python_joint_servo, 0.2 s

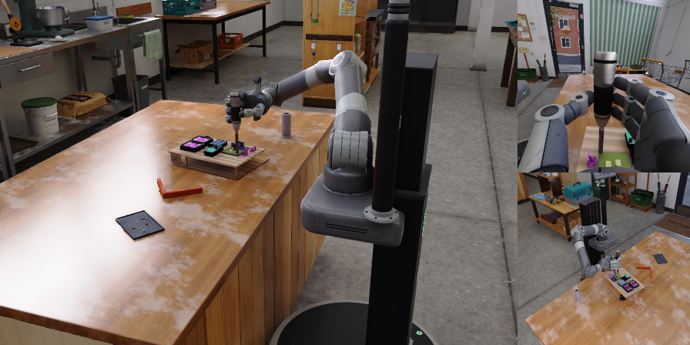R joints 80 62 50 77 -11 128 -73, 516 -243 218, 17 99 0, 99 -17 0, 28, tips 0 -27 176, 30 24 178, 0 24 177, -30 24 177. Torso joints 588. Base. Camera -206 1396 751, 34 -86 -39, -93 -36 -2
arm.servo_j([1.401, 1.080, 0.869, 1.350, -0.200, 2.235, -1.282])
arm.gripper.move(0.028)
arm.move_thumb(0.000, -0.027, 0.176)
arm.move_index(0.030, 0.024, 0.178)
arm.move_middle(0.000, 0.024, 0.177)
arm.move_ring(-0.030, 0.024, 0.177)
torso.move(0.588)
base.move(0.000, 0.000, 0.000)

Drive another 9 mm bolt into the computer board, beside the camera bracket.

arm.servo_j([1.401, 1.080, 0.869, 1.351, -0.200, 2.235, -1.282])
arm.gripper.move(0.013)
arm.move_thumb(0.000, 0.000, 0.165)
arm.move_index(0.030, 0.008, 0.173)
arm.move_middle(0.000, 0.009, 0.172)
arm.move_ring(-0.030, 0.009, 0.172)
